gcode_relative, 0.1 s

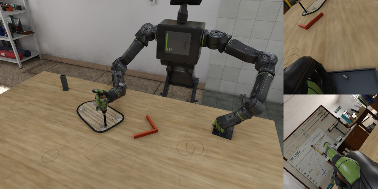R 708 -186 198, 81 58 7, 57 -81 14, 0, tips 67 94 80, 21 36 72, 5 31 63, -11 30 66, -29 44 74. L 438 349 -3, -14 -5 -99, -34 94 0, 0, tips 18 -40 105, 19 -54 106, 7 -45 63, -10 -42 56, -22 -42 51. Base. Camera 1330 255 728, -78 -32 -54, -38 93 0

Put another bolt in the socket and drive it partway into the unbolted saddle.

T2 G91 G1 X-0.1 Y0.6 Z2.5
T2 M100 (ring) 0.6 -0.1 1.0
